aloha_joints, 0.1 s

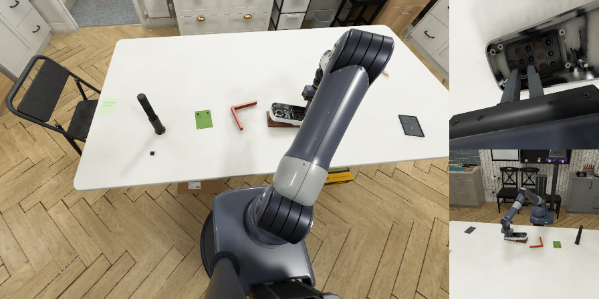R joints 31 59 59 -6 75 158, 500 -292 33, -24 3 -97, 12 99 0, 15. Torso joints 430. Base. Camera 5 146 676, 46 -4 -88, -10 -100 0
[0.542, 1.034, 1.038, -0.106, 1.307, 2.762, 0.14, 0.430, 0.000, 0.000, 0.000]

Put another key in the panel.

[0.543, 1.026, 1.053, -0.099, 1.285, 2.759, 0.12, 0.430, 0.000, 0.000, 0.000]
